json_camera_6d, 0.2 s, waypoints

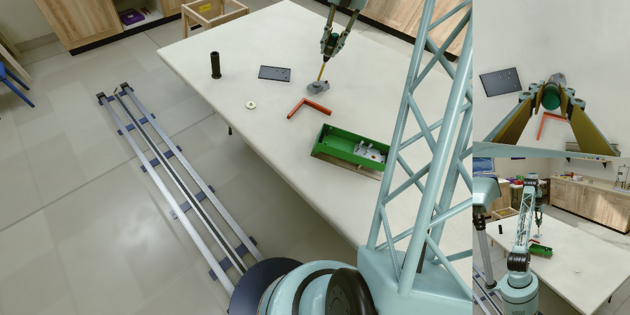R 377 -439 887, -1 55 84, 85 44 -28, 33. Base. Head 2 57. Camera 664, 0 -55 -84
{"arm": {"position": [0.377, -0.439, 0.887], "rotation": [0.523, -0.712, 0.468, 0.852, 0.442, -0.280], "gripper": 0.033}, "base": [0.000, 0.000, 0.000], "head": [0.043, 0.989]}

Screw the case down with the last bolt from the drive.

{"arm": {"position": [0.377, -0.440, 0.886], "rotation": [0.521, -0.707, 0.478, 0.854, 0.438, -0.281], "gripper": 0.000}, "base": [0.000, 0.000, 0.000], "head": [0.043, 0.988]}
